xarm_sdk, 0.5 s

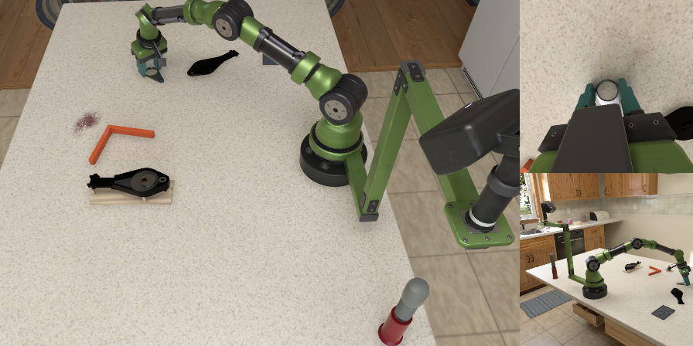R 502 -417 16, 18 -26 -95, -81 -59 0, 45. Camera 249 765 891, -5 -64 -77, -100 8 0
arm.set_servo_cartesian([502.1, -416.9, 15.9, 179.8, -18.5, -53.9])
arm.set_gripper_position(405)

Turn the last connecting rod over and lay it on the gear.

arm.set_servo_cartesian([499.6, -412.8, 41.6, 179.5, -18.2, -54.2])
arm.set_gripper_position(325)
